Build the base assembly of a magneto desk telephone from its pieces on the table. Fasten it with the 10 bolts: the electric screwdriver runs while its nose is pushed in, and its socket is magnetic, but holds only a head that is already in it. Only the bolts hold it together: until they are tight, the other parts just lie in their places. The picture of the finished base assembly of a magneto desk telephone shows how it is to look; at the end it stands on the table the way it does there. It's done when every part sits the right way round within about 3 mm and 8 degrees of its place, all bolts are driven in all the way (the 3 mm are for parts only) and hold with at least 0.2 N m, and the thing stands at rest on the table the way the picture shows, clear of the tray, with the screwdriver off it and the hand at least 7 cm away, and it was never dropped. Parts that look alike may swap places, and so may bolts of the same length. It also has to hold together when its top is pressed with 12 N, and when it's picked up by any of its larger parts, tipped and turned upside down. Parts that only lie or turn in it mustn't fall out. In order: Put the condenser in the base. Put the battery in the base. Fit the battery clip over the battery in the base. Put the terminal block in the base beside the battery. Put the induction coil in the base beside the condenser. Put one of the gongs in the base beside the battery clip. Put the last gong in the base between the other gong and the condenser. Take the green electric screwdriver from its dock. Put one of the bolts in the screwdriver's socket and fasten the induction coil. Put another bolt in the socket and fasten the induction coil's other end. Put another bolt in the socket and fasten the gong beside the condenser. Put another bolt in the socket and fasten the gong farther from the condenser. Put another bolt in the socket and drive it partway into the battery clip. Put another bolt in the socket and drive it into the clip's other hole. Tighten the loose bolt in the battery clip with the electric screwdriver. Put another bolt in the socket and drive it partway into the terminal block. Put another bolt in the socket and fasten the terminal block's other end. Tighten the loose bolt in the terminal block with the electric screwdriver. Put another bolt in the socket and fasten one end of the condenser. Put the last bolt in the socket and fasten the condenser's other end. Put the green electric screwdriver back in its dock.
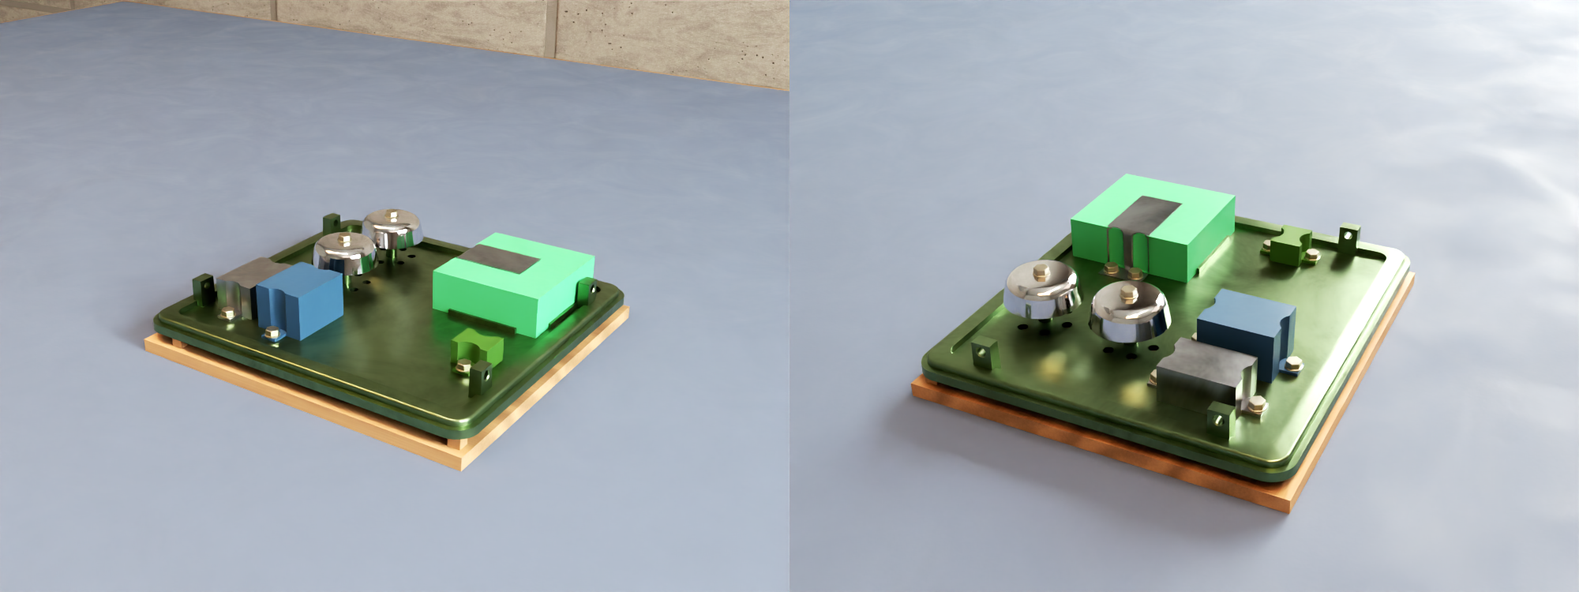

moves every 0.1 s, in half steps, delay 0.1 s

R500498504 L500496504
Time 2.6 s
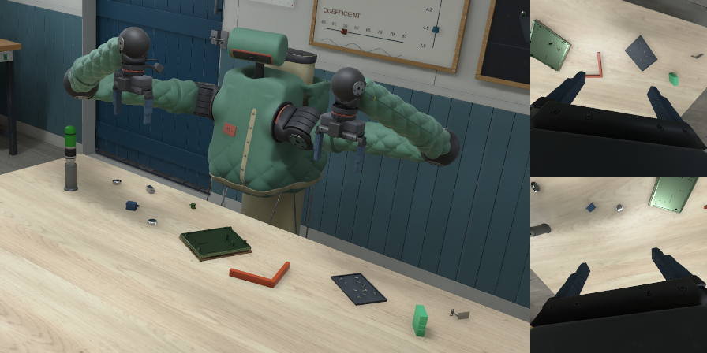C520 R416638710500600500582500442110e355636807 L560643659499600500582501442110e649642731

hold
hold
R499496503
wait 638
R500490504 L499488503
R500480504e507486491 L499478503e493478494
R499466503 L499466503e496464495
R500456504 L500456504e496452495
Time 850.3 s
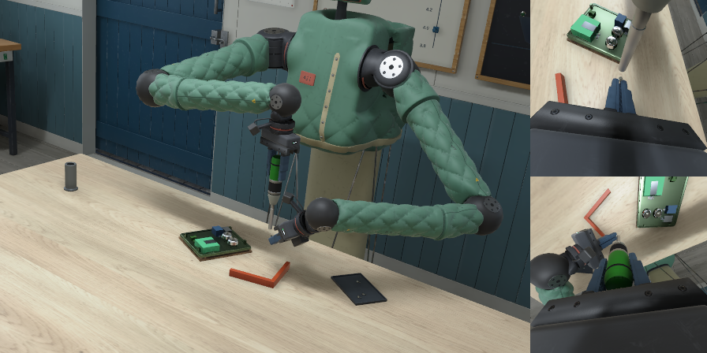C520 R522659672500600500435500576036e427621752 L523707671447566552572503569002e673675682

hold
hold
L499496503500500500500
hold
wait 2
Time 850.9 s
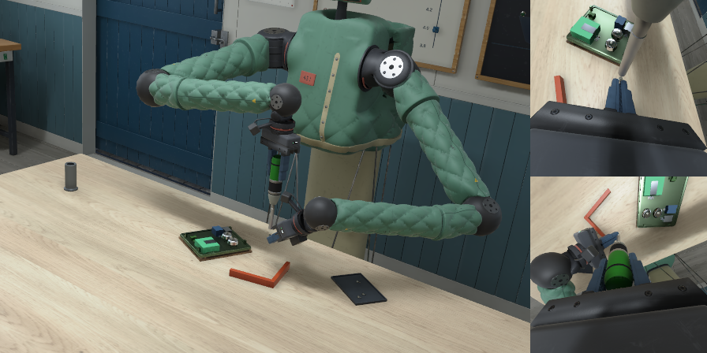C520 R522659672500600500435500576036e427621752 L523707672447566552572503569002e672676682

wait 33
R500498504
R500508504
R500514506
R500514506
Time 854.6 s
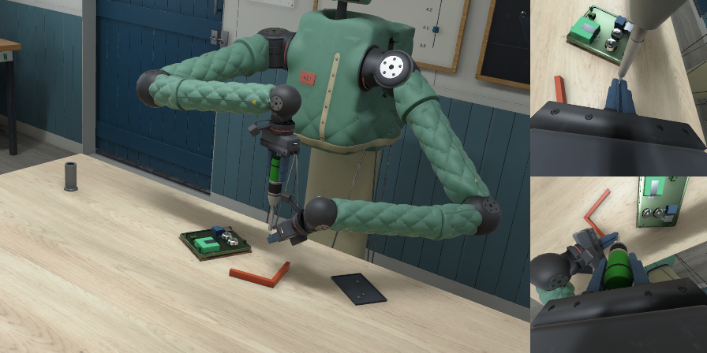C520 R522661672500600500435500576036e426622752 L523707672447566552572503569002e672676682

R502506506
R501500504 L501496502
hold
hold
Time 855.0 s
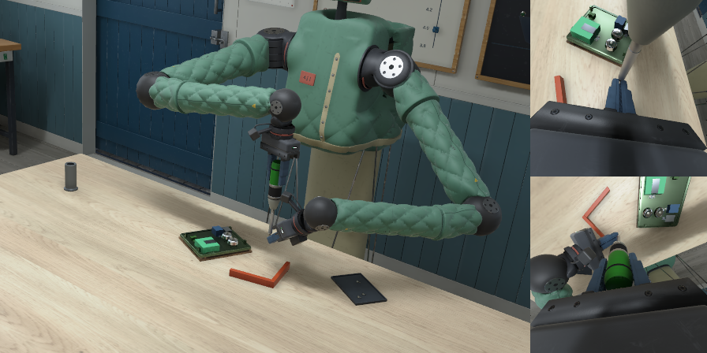C520 R522663673500600500435500576036e427623753 L523707671447566552572503569002e672676682

hold
hold
hold
hold
R500494504
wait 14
R499500503
R501504502
R501504502500532500500
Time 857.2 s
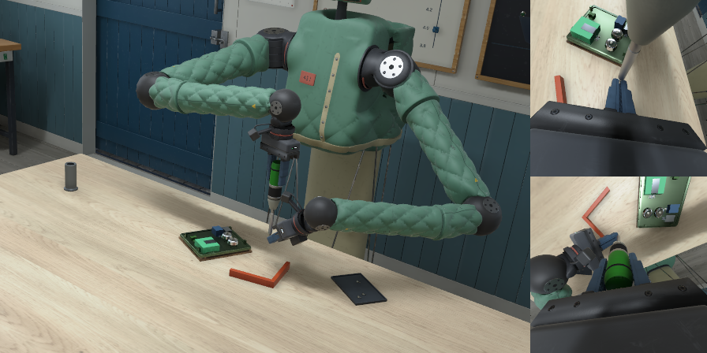C520 R522663673500600500435500576036e426624753 L523707672447566552572503569002e672676682

R501500502500574500500
R499498503499604498500e506524500
R499496503500610500500 L499494503e491500495
R501496502500614500500
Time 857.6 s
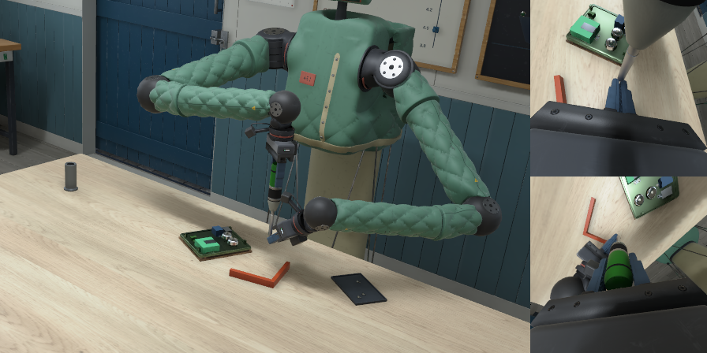C520 R522664673500600500483500599036e427626753 L523707672447567552572503569002e672676682

R501496502500612500500
R499498503499614498500
R499494503499612498500
R499494503499612498500
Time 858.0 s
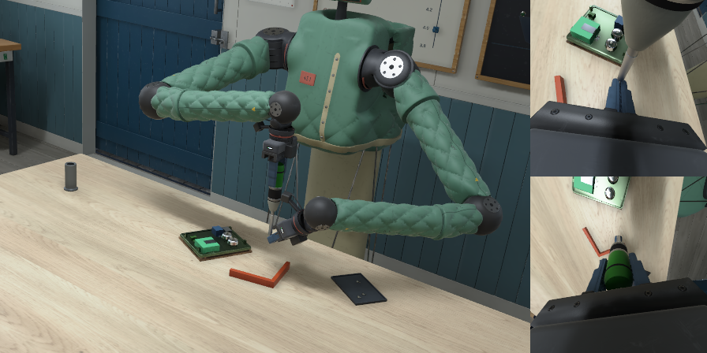C520 R522664672500600500559500581036e428632753 L523707671447566552572503569001e672675682

R500494504498614501500
R500494504498614501500
R500494504500612500500e515530500
R499496503500580500500
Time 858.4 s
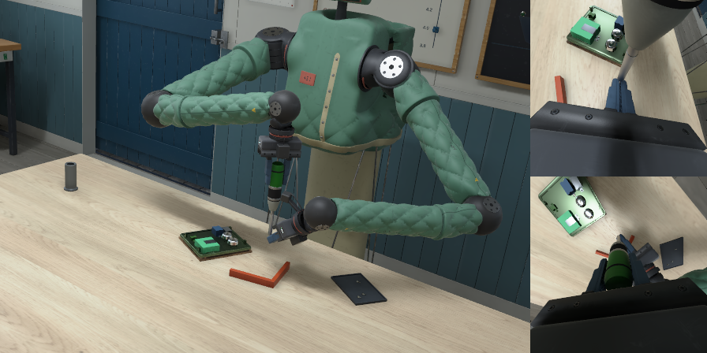C520 R522664672500600499599500513036e430638754 L523707672447566552572503569001e672675682

R500494504500538500500
hold
R501494504
hold
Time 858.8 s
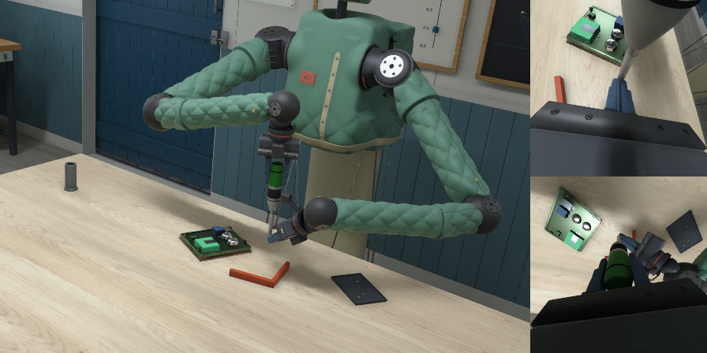C520 R522664672500600499599500486036e431641754 L523707672447566552572503569001e672675682

hold
hold
hold
hold
hold
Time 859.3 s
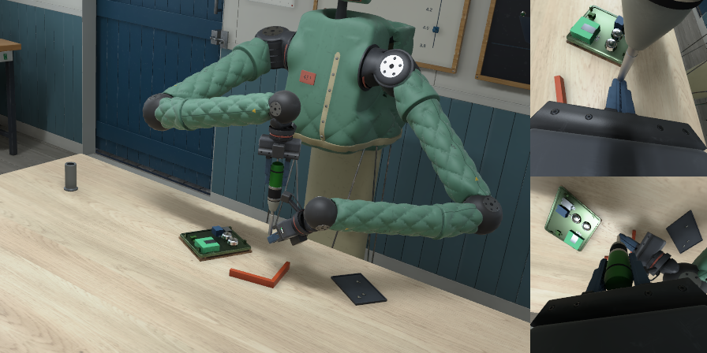C520 R522664672499600499599500487036e432641754 L523707672447566552572503569001e672675682

hold
hold
hold
hold
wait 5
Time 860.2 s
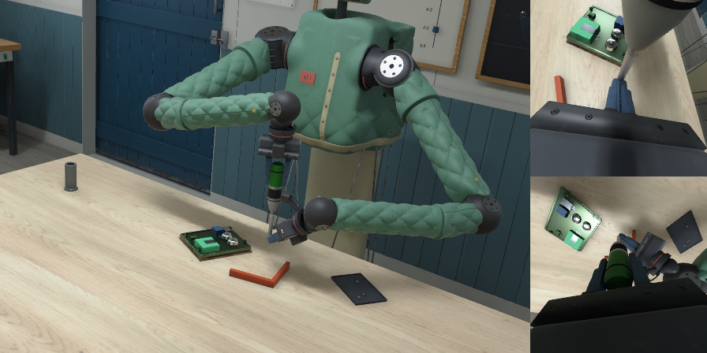C520 R522664672499600499599500487036e432641754 L523707672447566553572503569001e672675682

hold
R499494503
hold
hold
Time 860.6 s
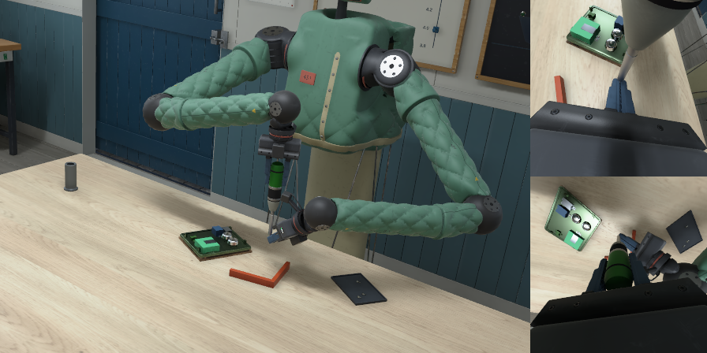C520 R522664672500600499599500487036e432641754 L523707672447566553572503569001e672675682

hold
hold
hold
hold
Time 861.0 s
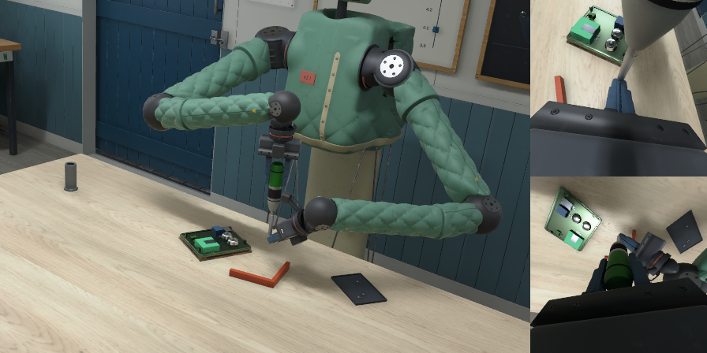C520 R522664672499600499599500487036e432641754 L523707672447566553572503569001e672675682

hold
hold
hold
hold
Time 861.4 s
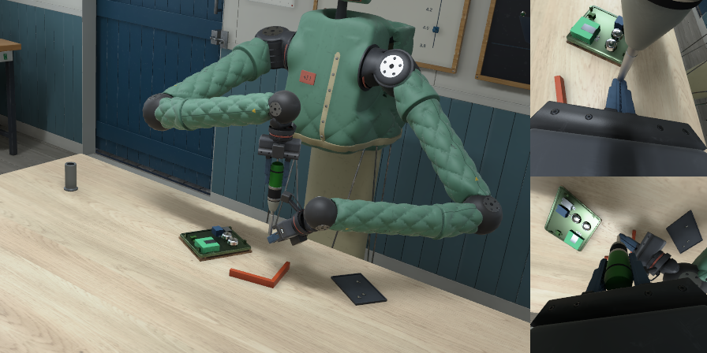C520 R522664672500600499599500487036e432641754 L523707672447566553572503569001e672675682

hold
hold
hold
hold
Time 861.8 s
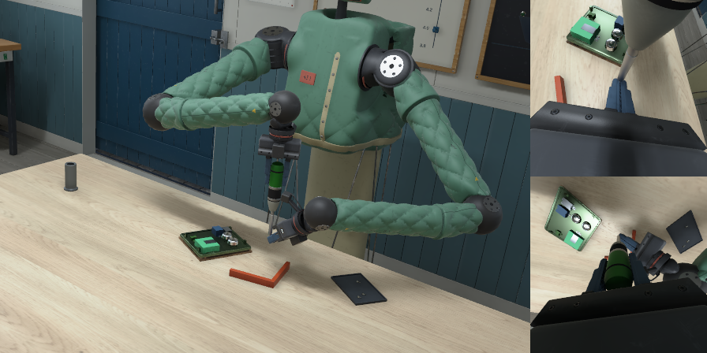C520 R522664672500600499599500487036e432641754 L523707672447566553572503569000e672675682

hold
hold
hold
hold
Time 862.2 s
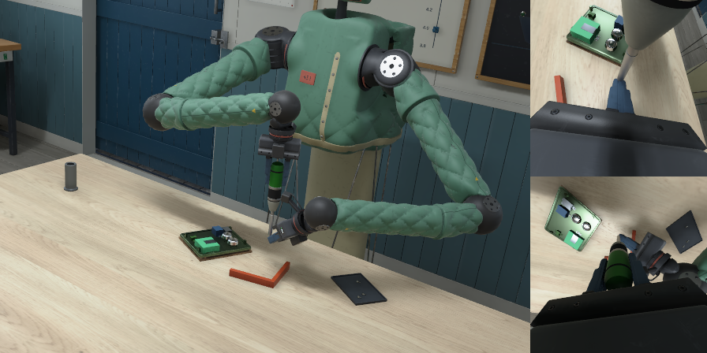C520 R522664672500600499599500487036e432641754 L523707672447566553572503569000e672675682

R500494504499500498490
R499494503499500498490
R501496502500500500490
R501496502500500500490
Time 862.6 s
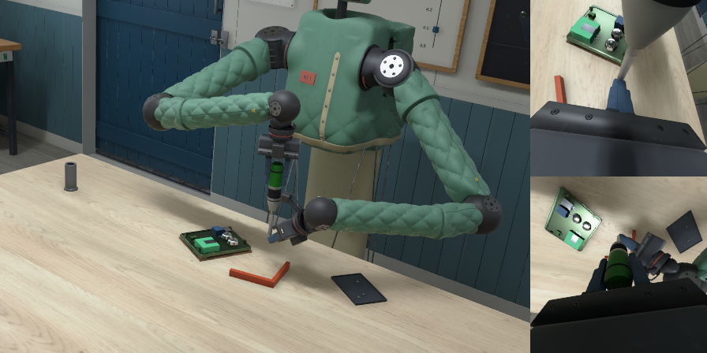C520 R522664672500600499599500487036e431641754 L523707672447566552572503569000e672675682

R501496504499500498490
hold
hold
hold
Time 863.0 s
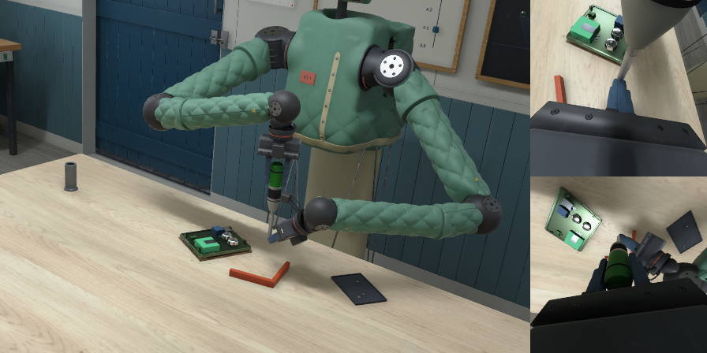C520 R522664672500600499599500487036e432641754 L523707672447567552572503569000e672675682

hold
hold
hold
hold
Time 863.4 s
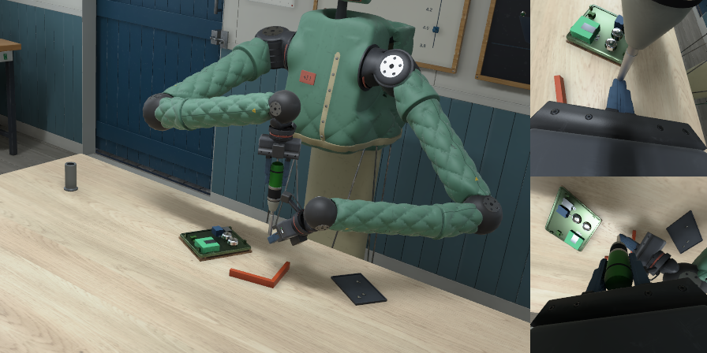C520 R522664672499600499599501487036e432641754 L523707672447567552572503569000e672675682

hold
hold
hold
hold
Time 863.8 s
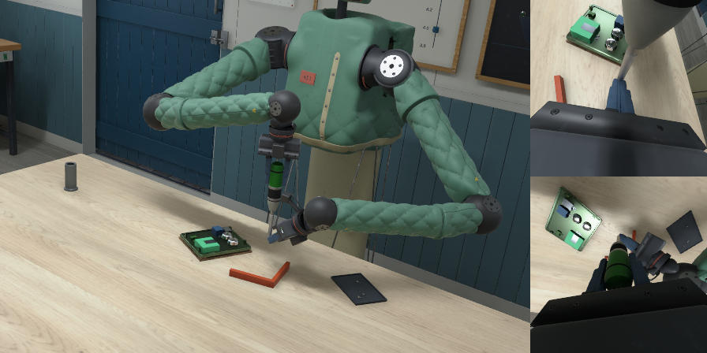C520 R522664672499600499599501487036e432641754 L523707672447567552572503569000e672675682

hold
hold
hold
hold
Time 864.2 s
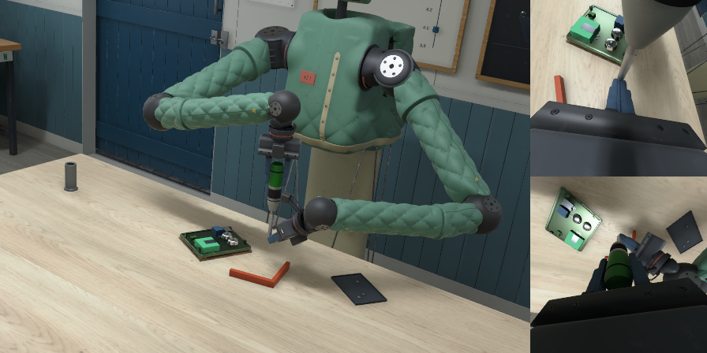C520 R522664672499600499599501487036e432641754 L523707672447567552572503569000e672675682

hold
hold
hold
hold
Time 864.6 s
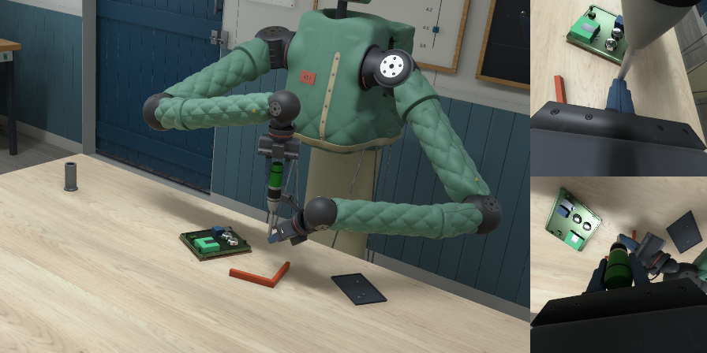C520 R522664672499600499599501487036e432641754 L523707672447567552572503569000e672675682

hold
R501496502499500498500
hold
hold
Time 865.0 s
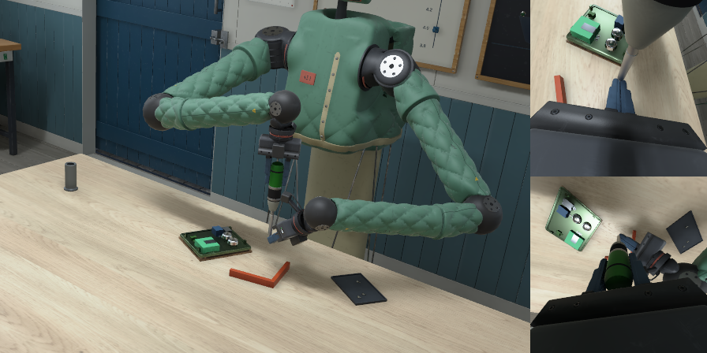C520 R522664672499600500599501487036e432641754 L523707672447567552572503569000e672675682

hold
hold
hold
hold
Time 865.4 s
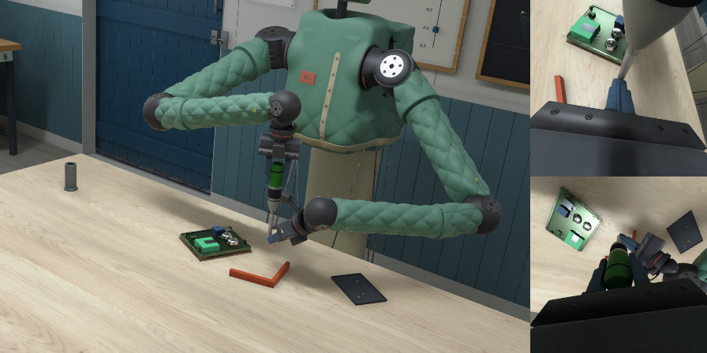C520 R522664672499600500599501487036e432641754 L523707672447567552572503569000e672675682

hold
hold
hold
hold
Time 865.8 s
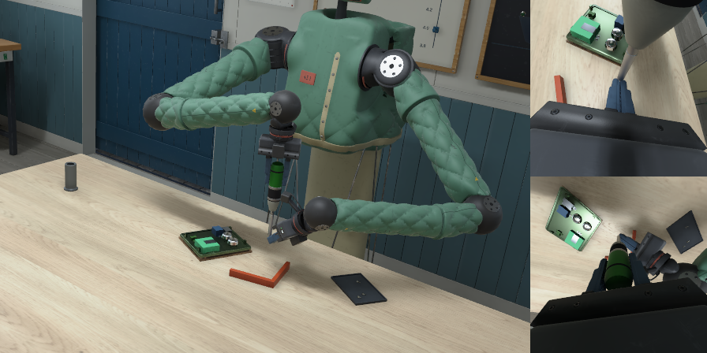C520 R522664672499600500599501487036e432641754 L523707672447567552572503569000e672675682

hold
hold
hold
hold
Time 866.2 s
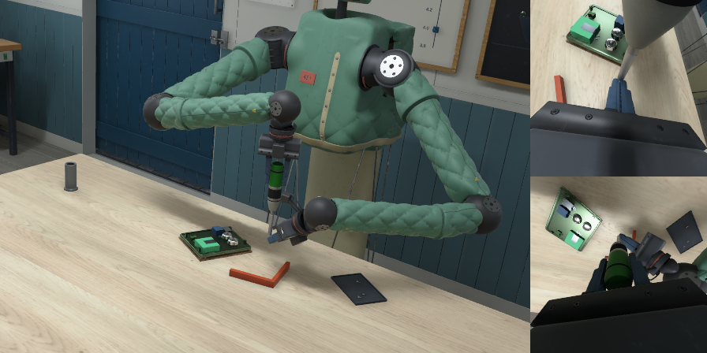C520 R522664672499600500599501487036e432641754 L523707672447567552572503569000e672675682

hold
hold
L499496503500500500514
L499496503500500500511
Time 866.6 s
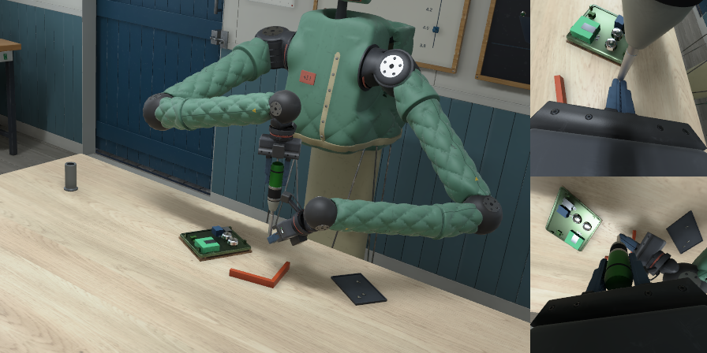C520 R522664672499600500599501487036e432641754 L523707672447567552572503569000e672675682

hold
hold
L503498501
L512498491
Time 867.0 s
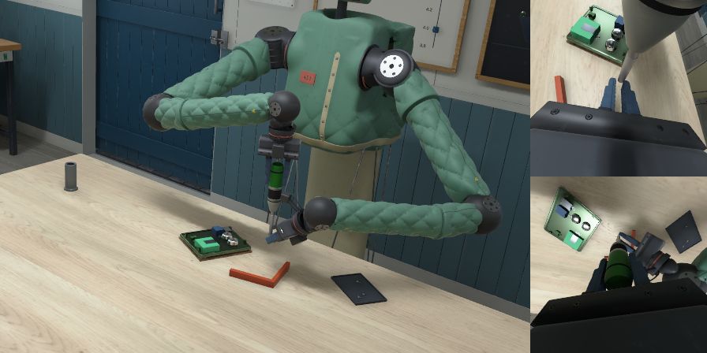C520 R522664672500600499599500487036e432641754 L523707672447567552572503569012e672675682

R497492503e499492496 L526498479
R491482506e488468496 L550502463499496492500
R478476509e469440504 L569506453496492480500
R443482519e442422528 L586508451492484464500
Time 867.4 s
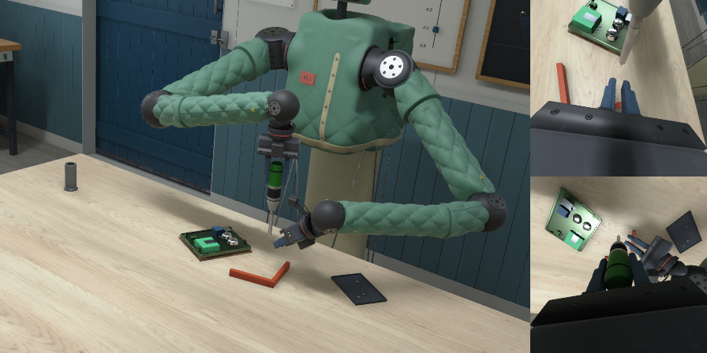C520 R521663672500600499599500487036e430639754 L530708666448569551571501570012e675673682

R407498531e427446555 L598512454489478451500
R389506534 L602512459485474446500
R387508535 L602512455482472445497
R389508534 L604514452480470445500
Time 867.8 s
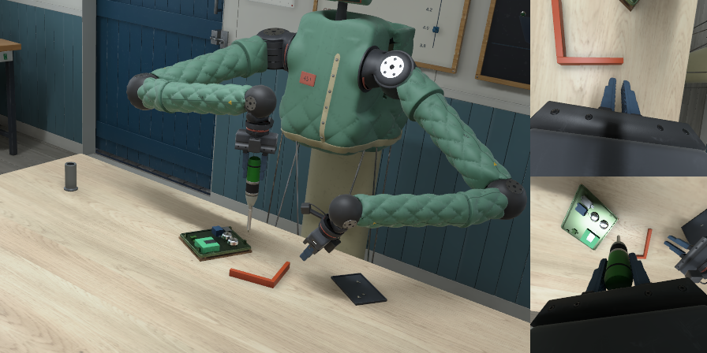C520 R504663678500600499599500487036e417628764 L550711656467587538557486581012e685660679

R395510538e448500575 L599514452479468448506
R395512540 L598510454474468452500
R393510541 L600506453472466451500
R405512538 L599504456469466454500
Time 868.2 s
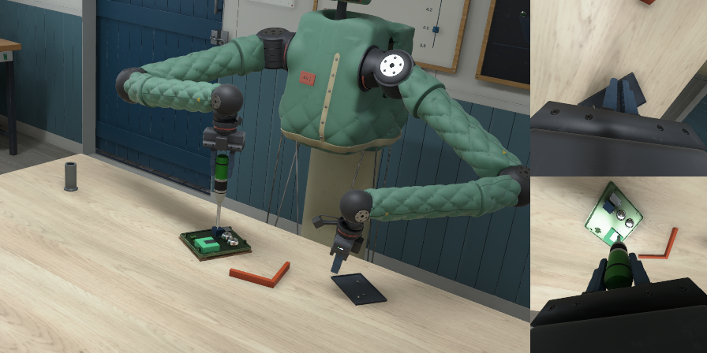C520 R482666685500600499599500487036e405628781 L570714646494598519531484594008e692650678

R421512529 L592508456468468459500
R455516518 L578520464474476467500
R481518507 L557530475480482478500
R496512501 L532532489488490487500
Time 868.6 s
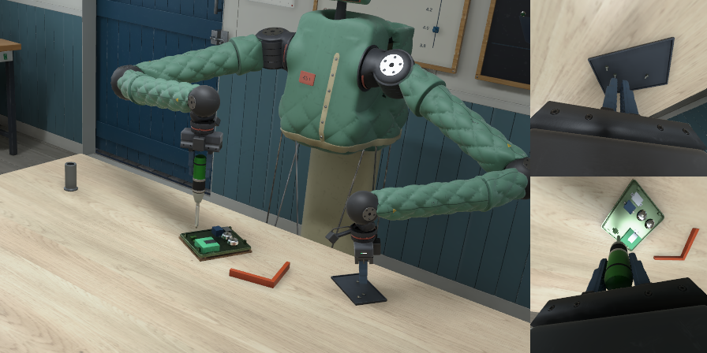C520 R468670690500600499599500487036e398629794 L588717638518598501508497600008e696645679

L512524497
hold
hold
hold
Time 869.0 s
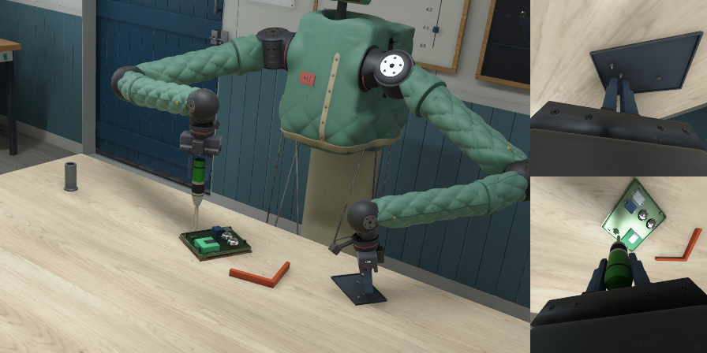C520 R468672689500600499599500487036e398630795 L590721636521598499505500600008e696646680

hold
L499498503
hold
hold
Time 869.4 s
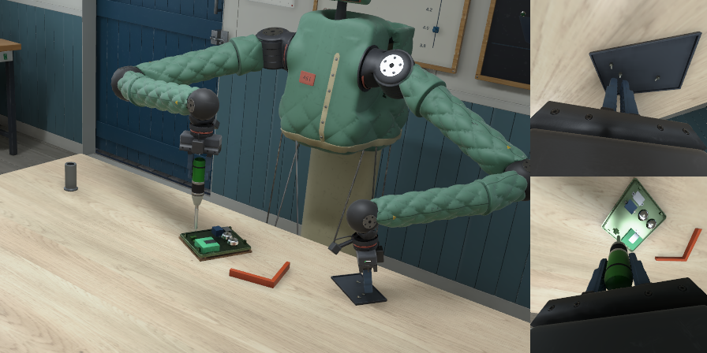C520 R468672689500600499599500487036e398630795 L590721636521598498505500600008e696646680

hold
hold
hold
hold
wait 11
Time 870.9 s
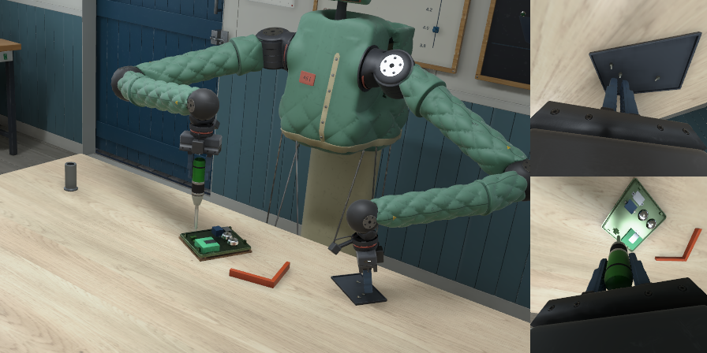C520 R468672689500600499599500487036e398630795 L590721636521598498505500600008e696646680

hold
hold
hold
hold
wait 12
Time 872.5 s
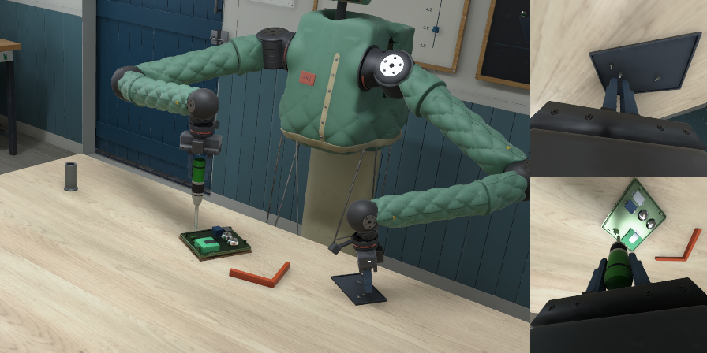C520 R468672689500600499599500487036e398630795 L590721636521598498505500600008e696646680

hold
hold
hold
hold
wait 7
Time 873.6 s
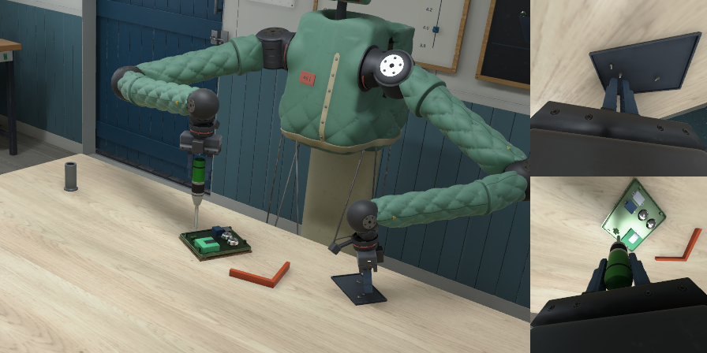C520 R468672689500600499599500487036e398630795 L590721636521598498505500600008e696646680

hold
hold
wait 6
R500498504
R500506504e502502495
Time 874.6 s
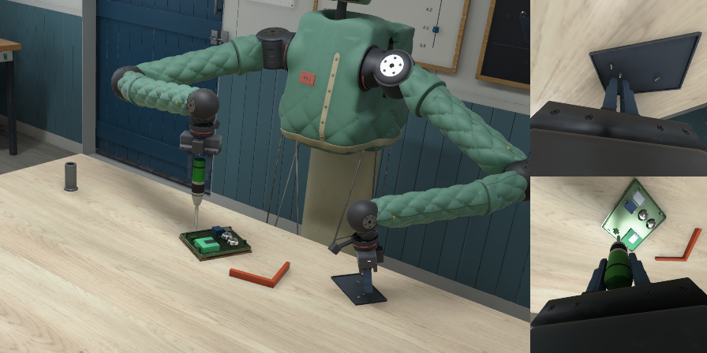C520 R468672689500600499599500487036e398630795 L590721636521598498505500600008e696646680

R498516505 Le489504494
R499524503
R501526504
R501522504
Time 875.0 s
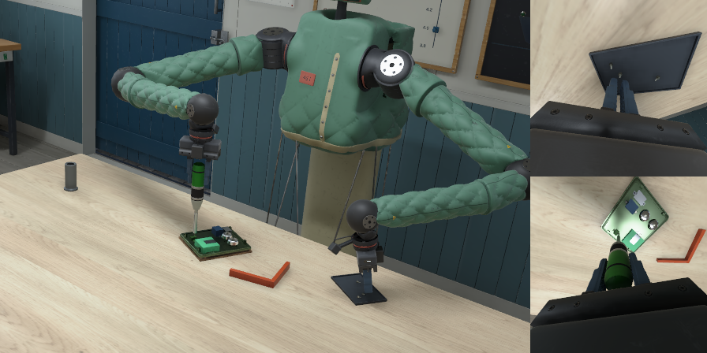C520 R468676690500600499599500487036e398631795 L590721637521598498505500600008e696645679

R500512504 L501496502
R500504504
R500502504
R500498504
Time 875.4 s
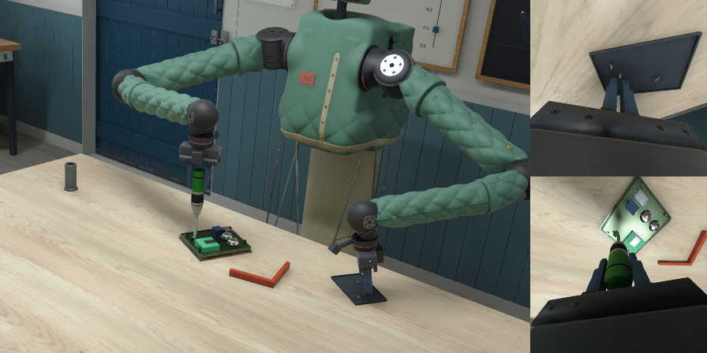C520 R468680690500600499599500487036e398633796 L590721637521598499505500600008e696645679

hold
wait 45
R499496503
R499498503
R499500503
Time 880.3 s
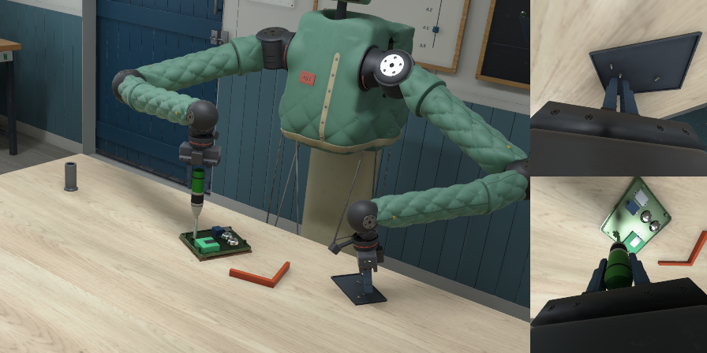C520 R468680690500600499599500487036e398634796 L590721636521598498505500600008e696645679

hold
R499498503
R499498503
R501500504
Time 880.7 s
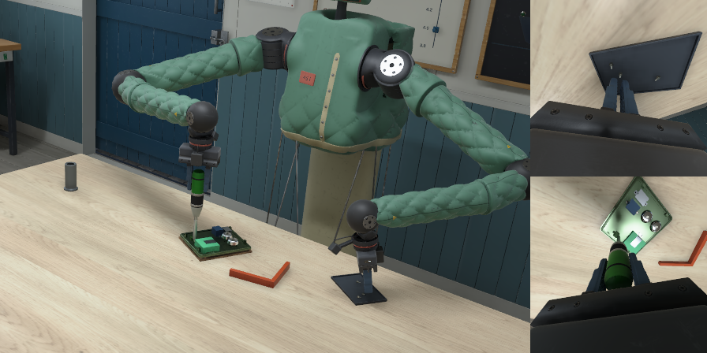C520 R468681690500600499599500487036e399634796 L590721636521598498505500600008e696645679

R501500504
hold
hold
R499498503
hold
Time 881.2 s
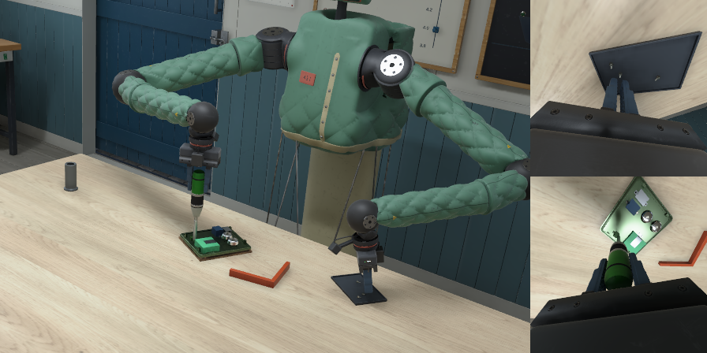C520 R468681690500600499599500487036e399634796 L590721637521598498505500600008e696645679

hold
hold
hold
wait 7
Re532592500
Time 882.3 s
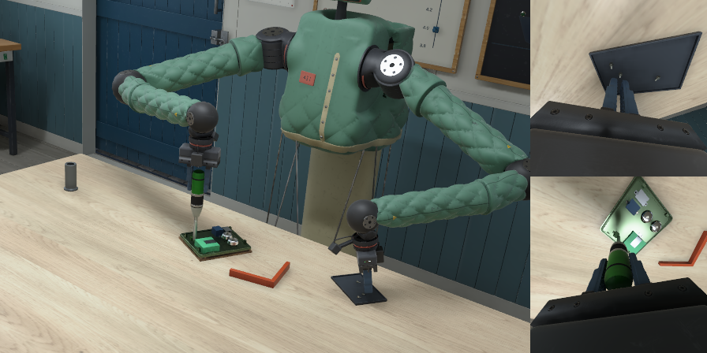C520 R468681690500600499599500487036e399634796 L590721636521598498505500600008e696645679

hold
R503500503
R503494501
R503498503498500501500
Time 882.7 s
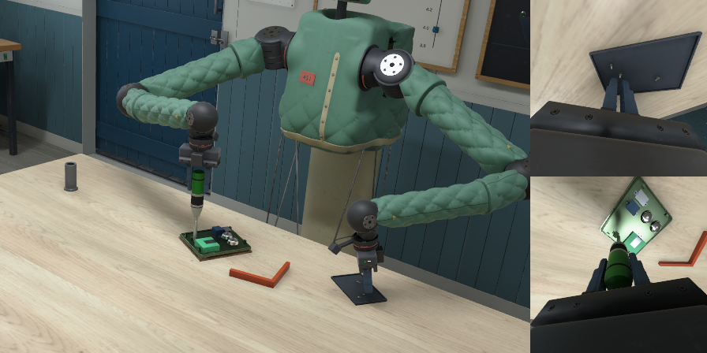C520 R468681690500600500599500487036e402645797 L590721636521598498505500600008e696645679

R500498506
hold
R496496506
R494496502
